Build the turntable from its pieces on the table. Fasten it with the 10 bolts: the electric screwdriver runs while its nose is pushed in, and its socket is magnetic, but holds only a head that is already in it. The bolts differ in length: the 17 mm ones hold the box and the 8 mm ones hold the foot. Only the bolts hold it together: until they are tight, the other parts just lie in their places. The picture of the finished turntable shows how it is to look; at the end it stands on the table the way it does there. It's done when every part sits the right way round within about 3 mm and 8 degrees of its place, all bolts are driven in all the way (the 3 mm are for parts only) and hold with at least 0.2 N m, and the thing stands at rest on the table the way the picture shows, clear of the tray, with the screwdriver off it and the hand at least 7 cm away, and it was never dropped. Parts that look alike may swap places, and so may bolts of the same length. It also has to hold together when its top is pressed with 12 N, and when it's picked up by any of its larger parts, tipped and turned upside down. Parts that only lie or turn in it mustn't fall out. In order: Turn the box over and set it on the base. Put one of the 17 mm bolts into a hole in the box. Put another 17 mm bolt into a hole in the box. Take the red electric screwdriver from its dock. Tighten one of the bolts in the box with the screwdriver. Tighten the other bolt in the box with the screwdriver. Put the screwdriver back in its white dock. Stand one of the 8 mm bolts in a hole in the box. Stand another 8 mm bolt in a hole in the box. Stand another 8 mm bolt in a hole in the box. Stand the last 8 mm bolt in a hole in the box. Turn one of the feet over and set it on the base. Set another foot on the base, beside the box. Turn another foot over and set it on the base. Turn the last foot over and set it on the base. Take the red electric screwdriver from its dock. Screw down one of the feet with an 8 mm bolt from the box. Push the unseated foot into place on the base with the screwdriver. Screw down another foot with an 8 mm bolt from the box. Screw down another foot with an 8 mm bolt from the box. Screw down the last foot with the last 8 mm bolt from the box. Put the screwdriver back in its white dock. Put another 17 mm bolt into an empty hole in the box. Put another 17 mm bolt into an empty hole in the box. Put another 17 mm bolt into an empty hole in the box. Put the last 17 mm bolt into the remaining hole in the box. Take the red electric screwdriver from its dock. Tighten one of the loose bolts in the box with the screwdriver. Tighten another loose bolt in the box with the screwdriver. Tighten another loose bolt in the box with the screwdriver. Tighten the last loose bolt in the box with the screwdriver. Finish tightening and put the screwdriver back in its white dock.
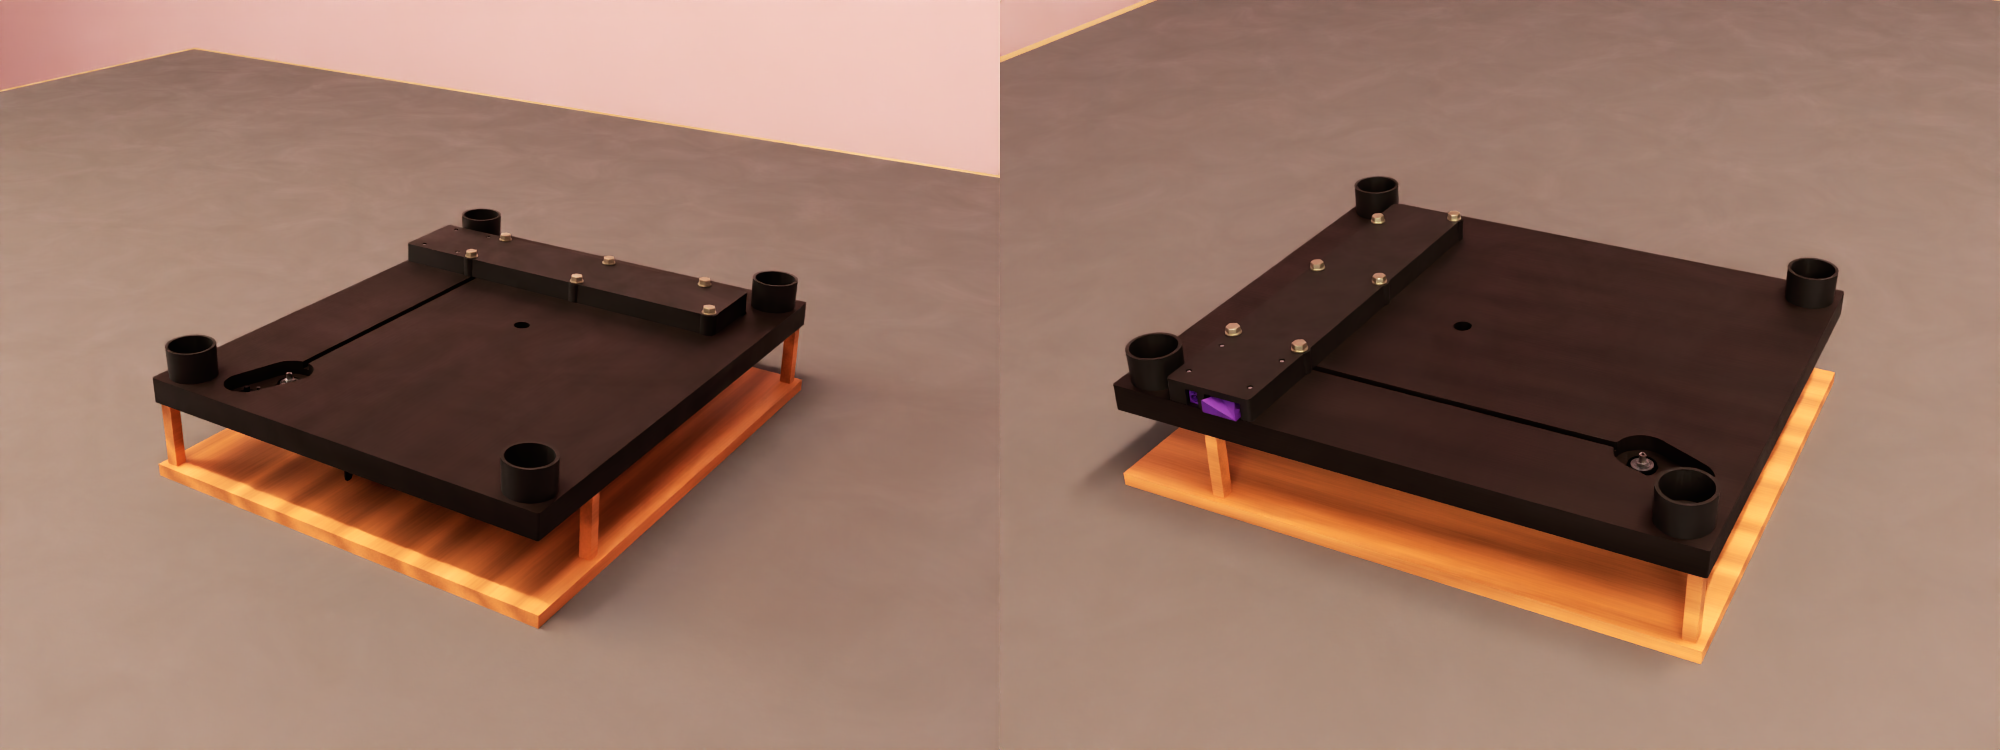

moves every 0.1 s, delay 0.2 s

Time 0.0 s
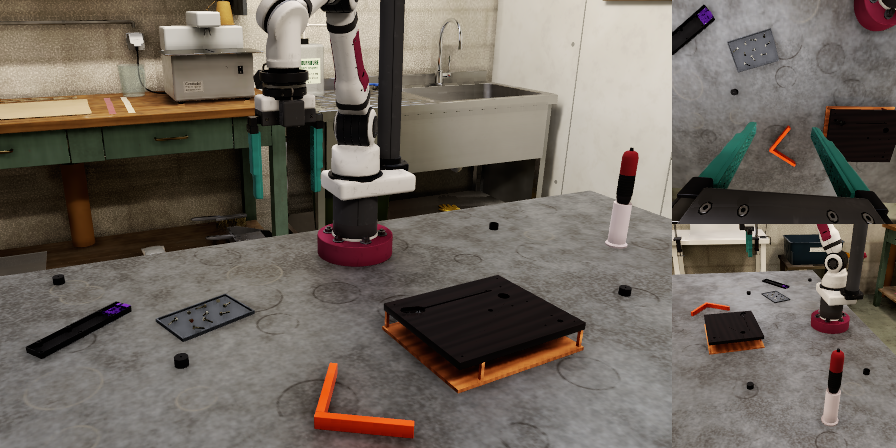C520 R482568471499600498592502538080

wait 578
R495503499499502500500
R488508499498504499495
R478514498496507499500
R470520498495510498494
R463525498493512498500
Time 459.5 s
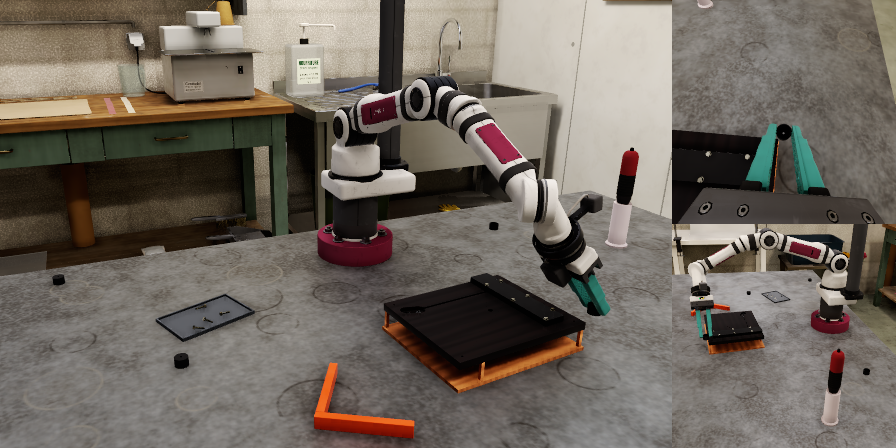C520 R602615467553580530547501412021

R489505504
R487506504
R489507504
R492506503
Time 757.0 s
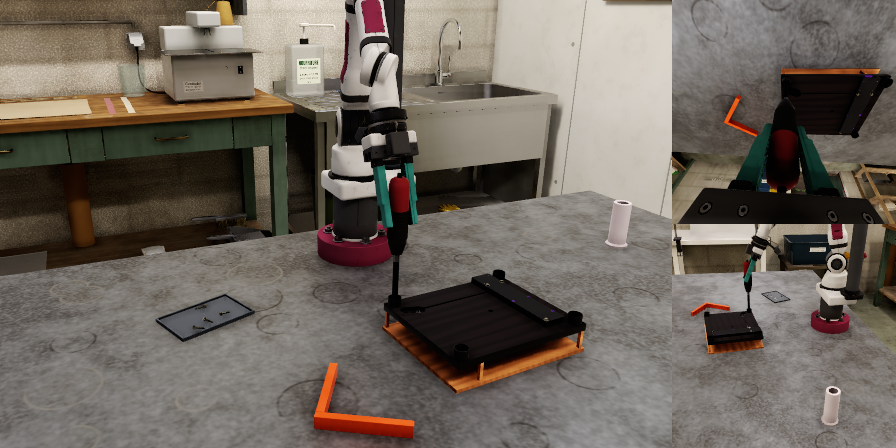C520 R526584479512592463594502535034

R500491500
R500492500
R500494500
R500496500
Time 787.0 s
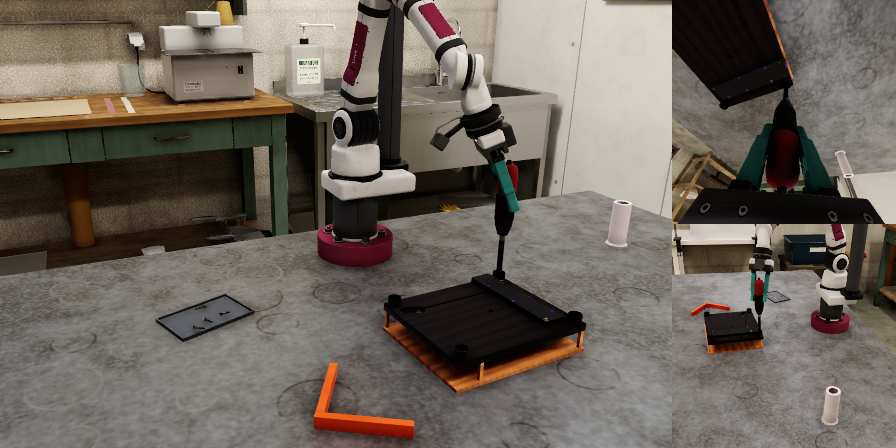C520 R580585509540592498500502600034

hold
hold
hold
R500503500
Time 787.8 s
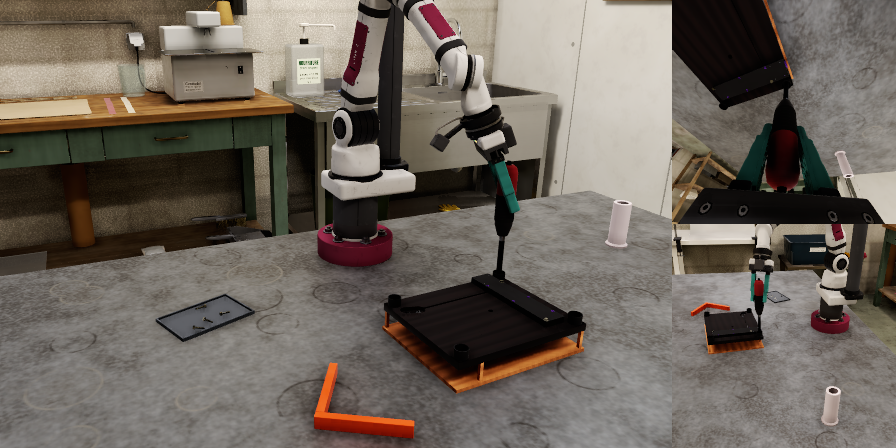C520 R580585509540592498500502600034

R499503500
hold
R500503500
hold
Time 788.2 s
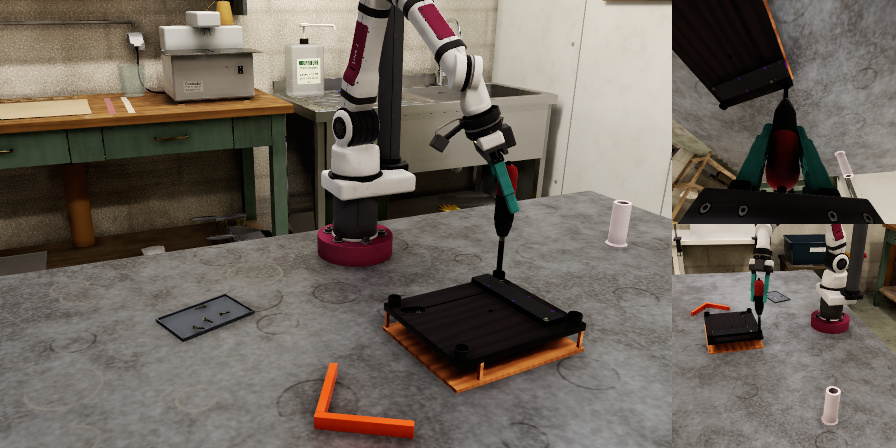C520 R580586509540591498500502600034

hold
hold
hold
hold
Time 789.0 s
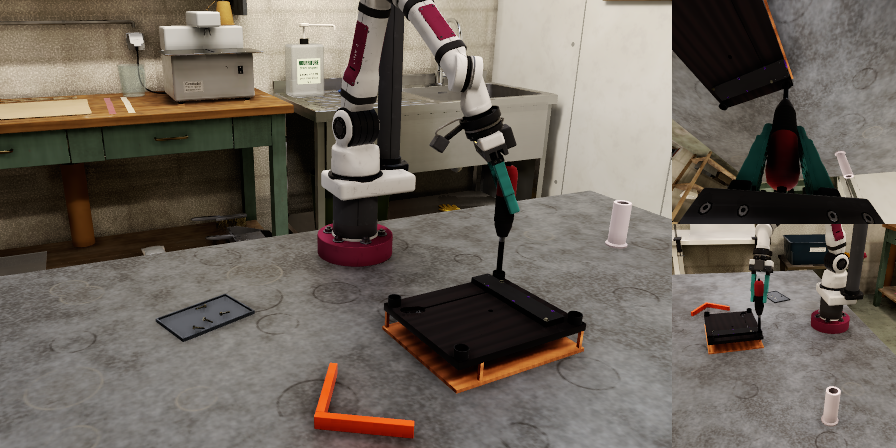C520 R580586509540592498500502600034

R500503500
hold
hold
hold
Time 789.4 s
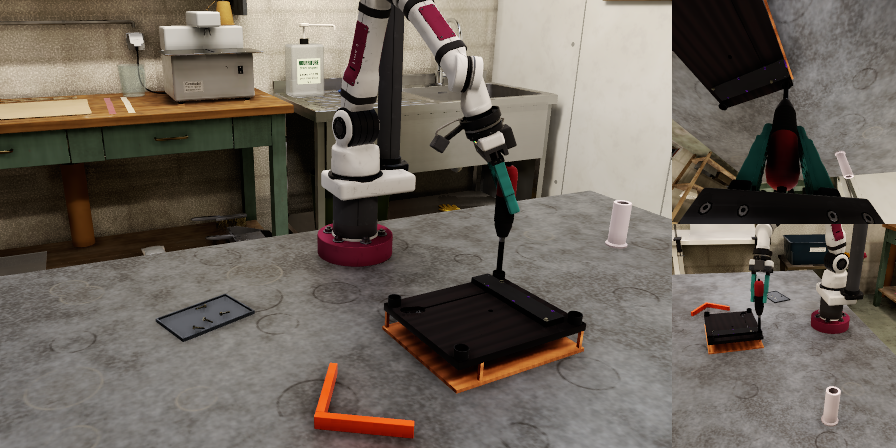C520 R580586509540592498500502600034

R500503500
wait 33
R500502500
R500501500499499500500
R500500500499497500500
R500498500500497500500
R500498500500498500500
R500498500499498500500
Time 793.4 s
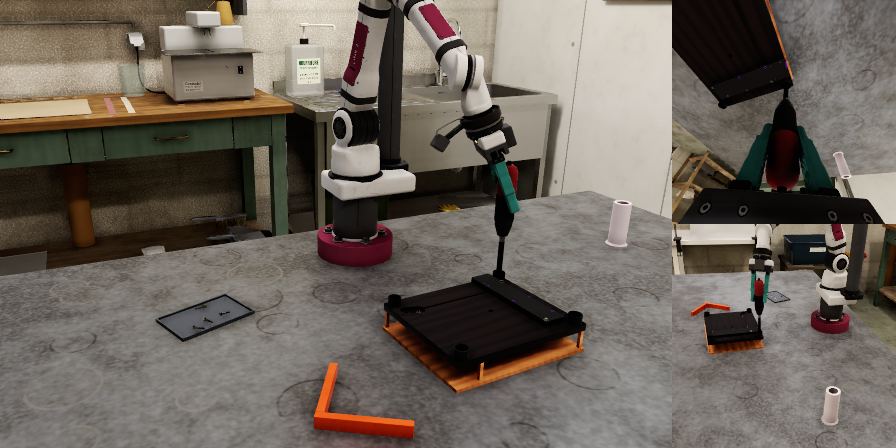C520 R580585509540592499498502600034

R500497500
R500496500
R500495500
hold
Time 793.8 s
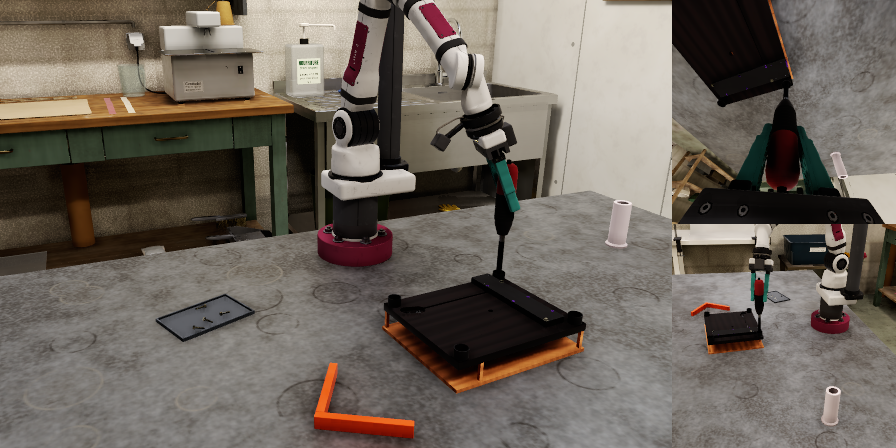C520 R580585509540592500496502600034

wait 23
R500498500
R500496500
R500493500
R499491500
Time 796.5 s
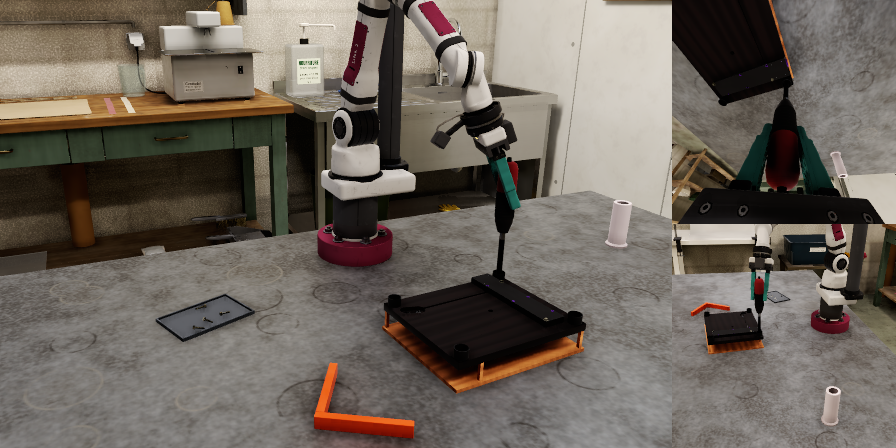C520 R580584509540592499496502600034

R500491500
R500493500
R500496500
hold
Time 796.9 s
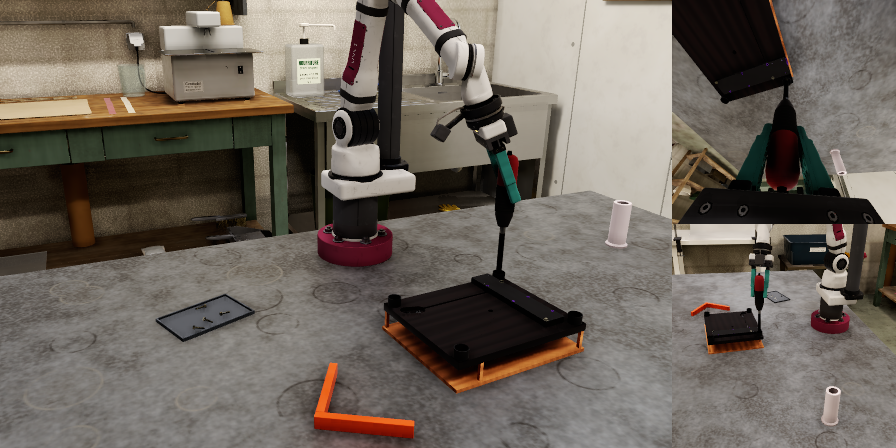C520 R580581509540592499496502600034

hold
R500499500
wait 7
R500498500
R502495500
R506491501500501500500
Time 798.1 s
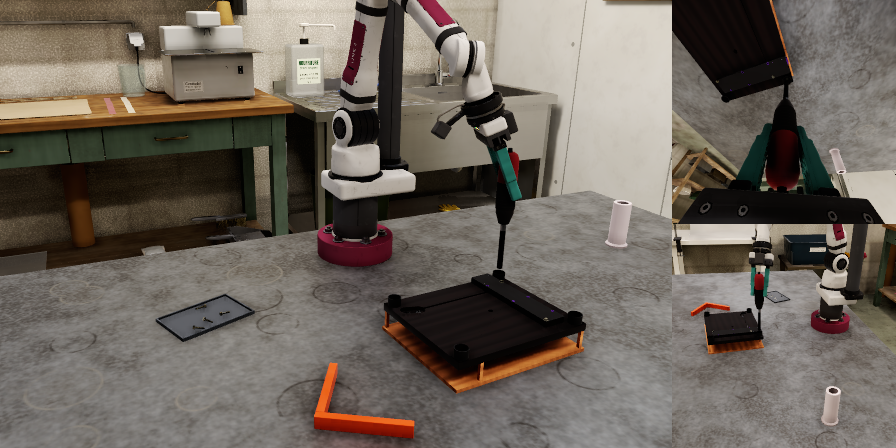C520 R580580509540592499496502600034

R516489503500502500500
R527489506500503500500
R538491509501504500500
R545493512501504499500
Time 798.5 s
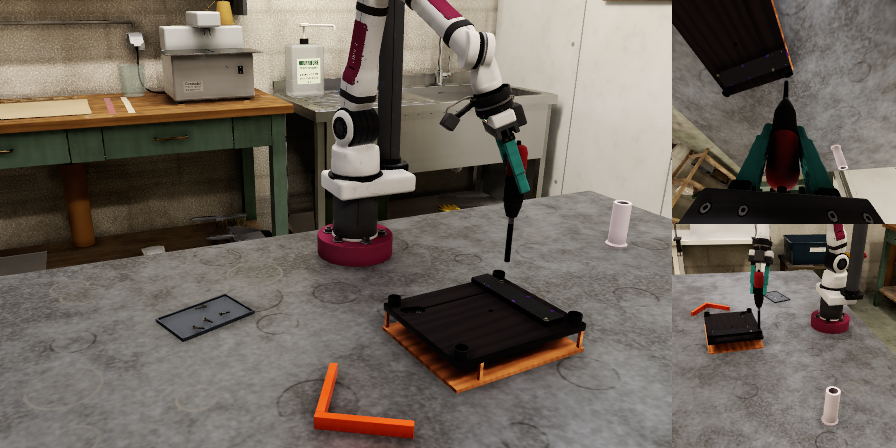C520 R585576510539592498498503600034

R547495515500504499500
R548496518500504499500
R548495521500504498500
R546494523500504498500
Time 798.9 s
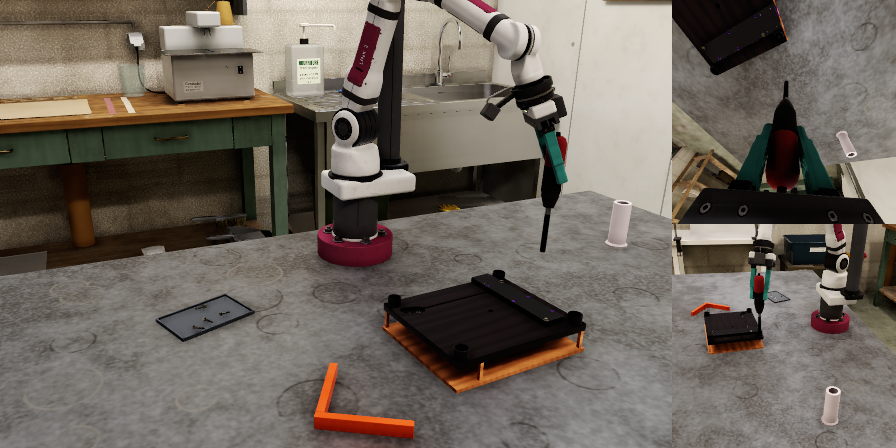C520 R604574516538592496504502600034

R544495526500505499500
R542495528500504499500
R541495530500504499500
R539495533501504499500
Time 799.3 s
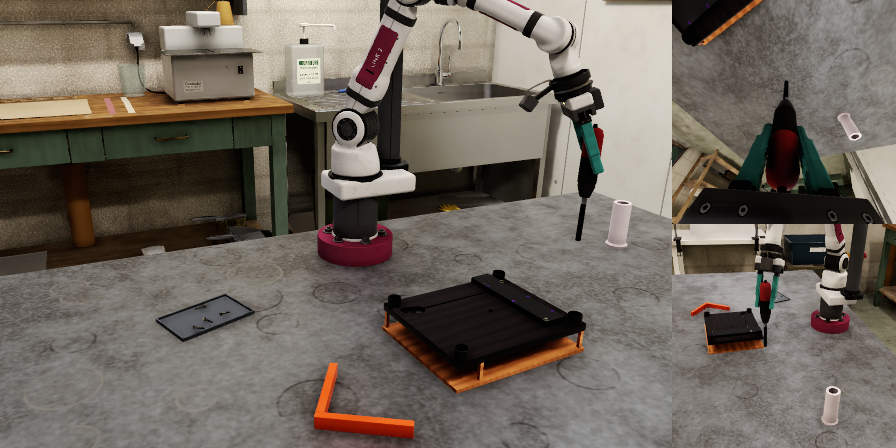C520 R624572526538592493511503599034

R538495535501504498500
R537495536500504498500
R535495538500503499500
R534496539501503499500
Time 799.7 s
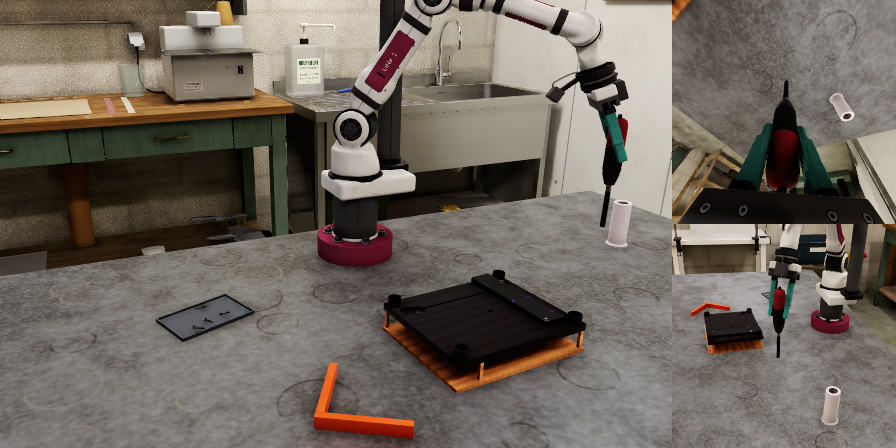C520 R641570540538592491518502598034

R532497540501504499500
R529497542500504499500
R527496543500503499500
R526496543501503499500
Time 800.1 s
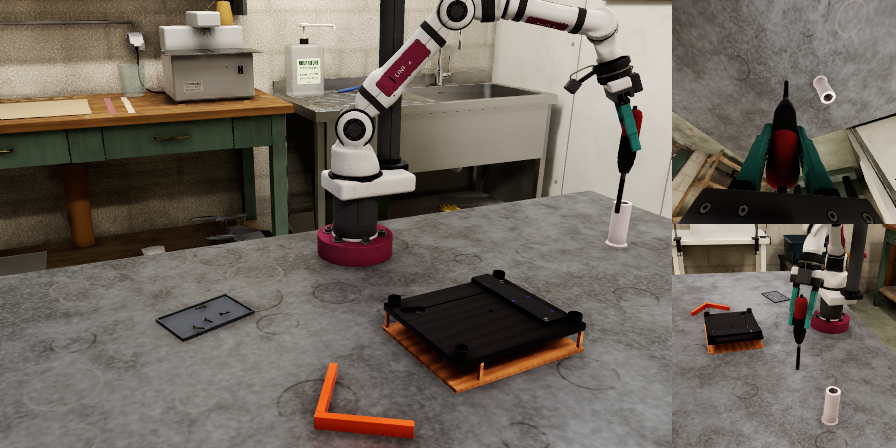C520 R655569558537592489523502597034

R523498541501503499500
R520502536500502499500
R514510526500501499500
R508519515
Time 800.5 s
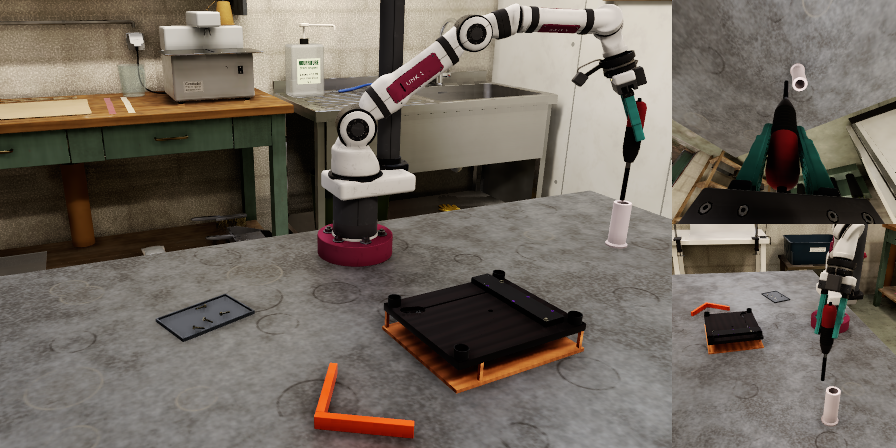C520 R665568576537592487528502596034

R503527507
R501533502
R500534500
R499531499
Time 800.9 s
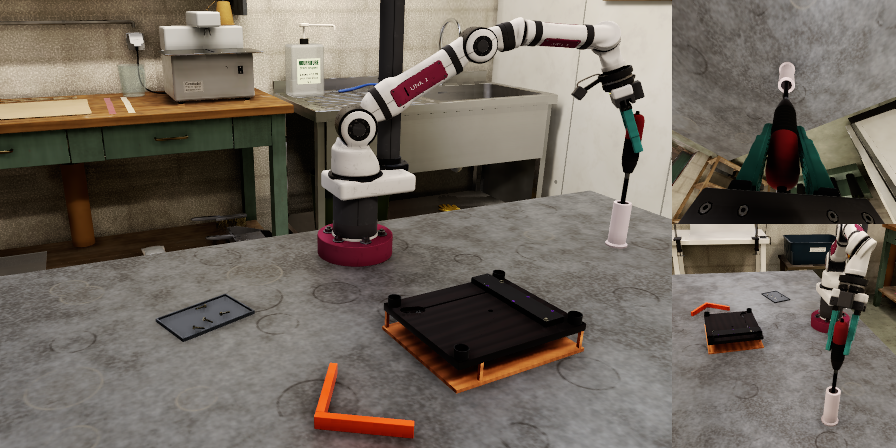C520 R669578582538592487529502596034

R499523499
R499514499500501500500
R499506500
hold
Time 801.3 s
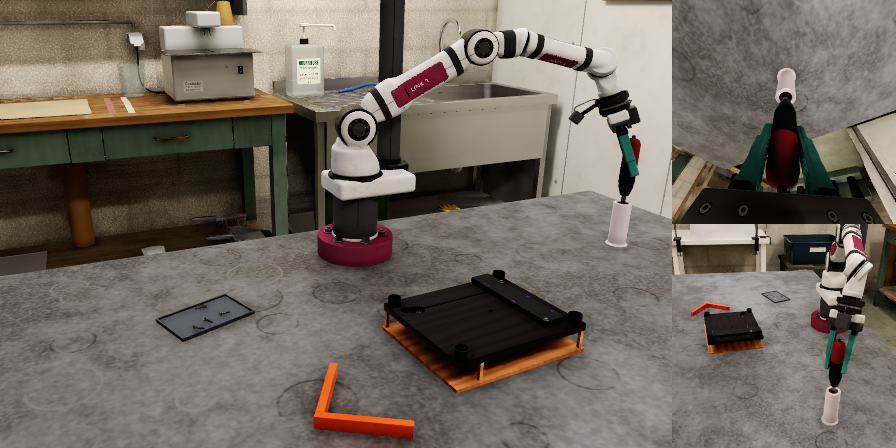C520 R669590582538592487529502596034

hold
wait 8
R500500500
hold
R500501500
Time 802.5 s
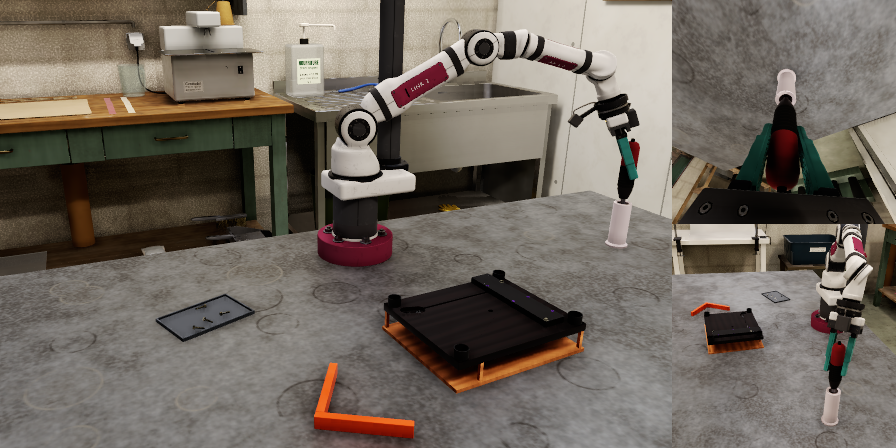C520 R668591582538592487530502596034

R500503500
R500504500
R500504499
R500504500
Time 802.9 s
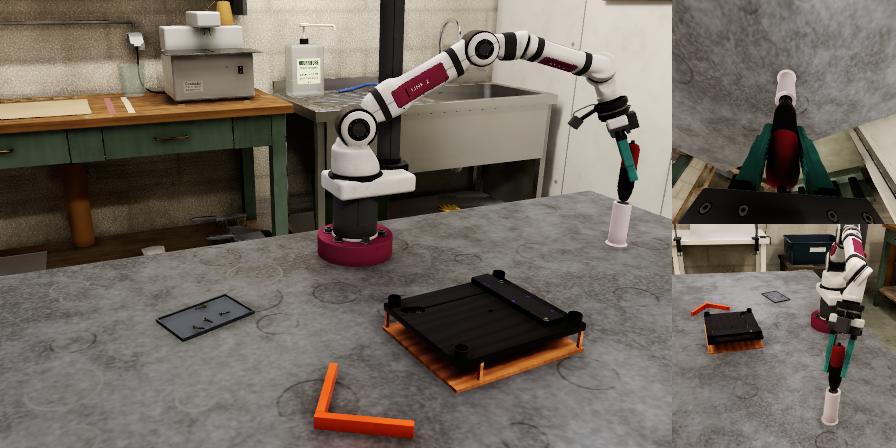C520 R669593582538592487529502596034

R500503500
R500503500
R500503500
R500503500
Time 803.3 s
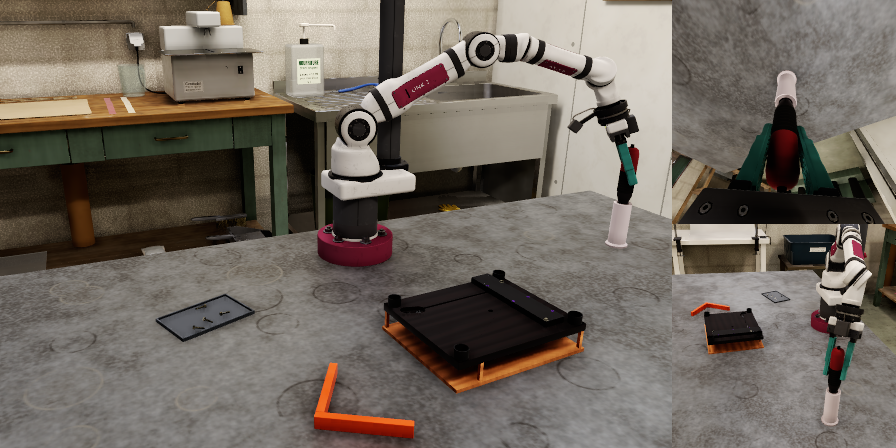C520 R669595582538592487529502596034

hold
R499500500
hold
hold
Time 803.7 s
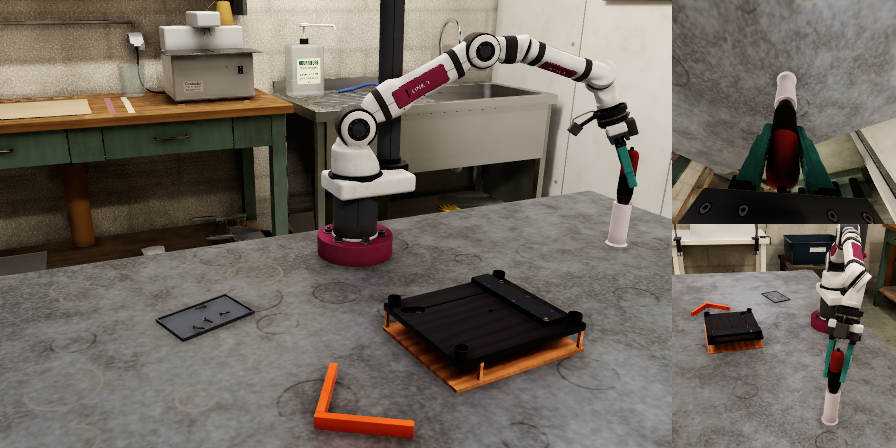C520 R669596582537592487530502596034

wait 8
R500500500500500500518
hold
hold
hold
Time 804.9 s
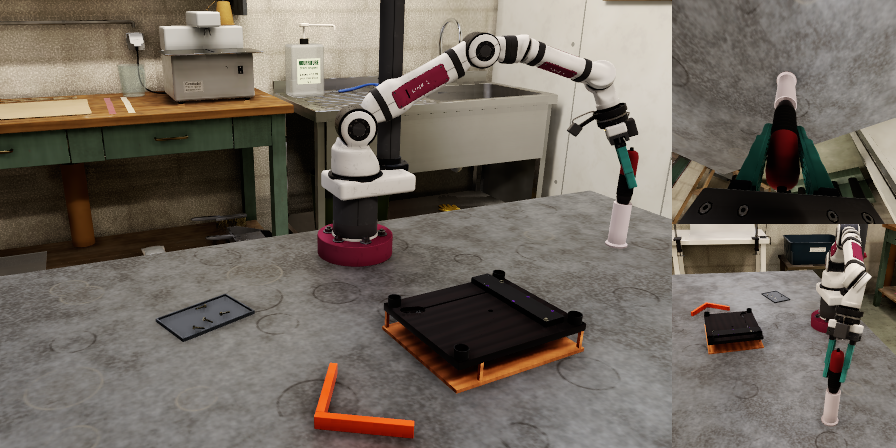C520 R669596582538592487530502596040

hold
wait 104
R500497500
R500492500
R500484500
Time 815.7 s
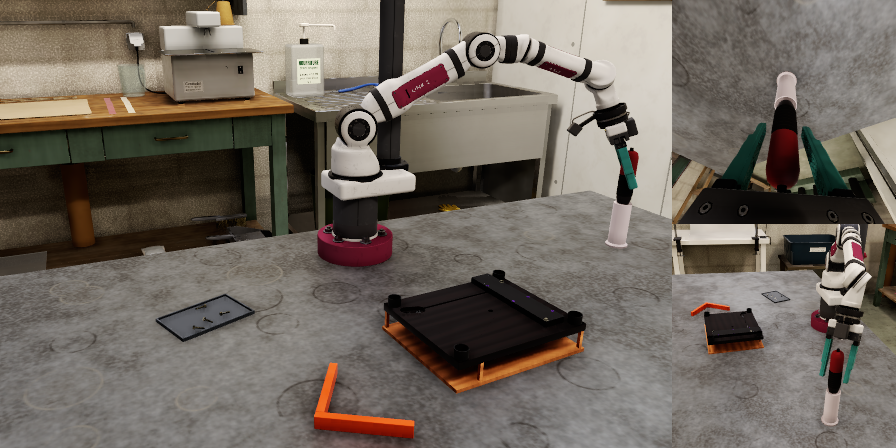C520 R669596582538592487530502596052

R500477500
R500472500
R500470500
R500469500
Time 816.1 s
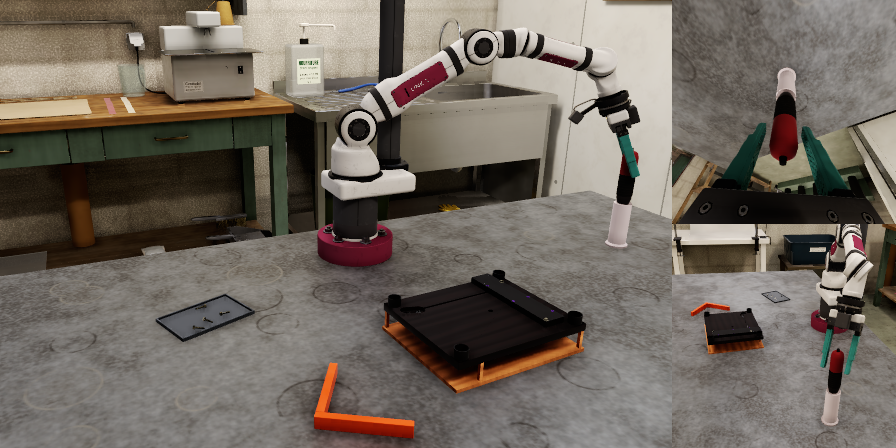C520 R669588582538592487529502596052

R500469500
R500471498
R500474494500500501503
R499482484
